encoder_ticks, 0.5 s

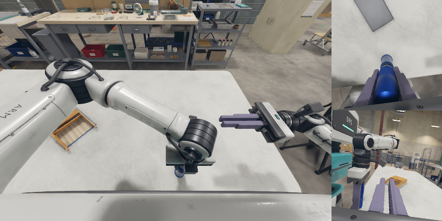R joints -9 64 -3 107 -28 74 -93, 340 -192 304, 0 100 0, 100 0 0, 10. L joints 86 -3 -101 114 -98 82 117, 238 -65 145, 0 0 -100, 0 -100 0, 37. Torso joints 408. Base. Head 0 52. Camera 145 0 610, 62 0 -79, 0 -100 0
1950,2773,2015,3266,1732,2888,986,10,3028,2019,901,3347,932,2980,3384,37,408,0,0,2048,2049,2640

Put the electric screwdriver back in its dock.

1949,2773,2015,3266,1732,2888,986,10,3024,2019,895,3345,925,2976,3383,0,408,0,0,2048,2050,2641
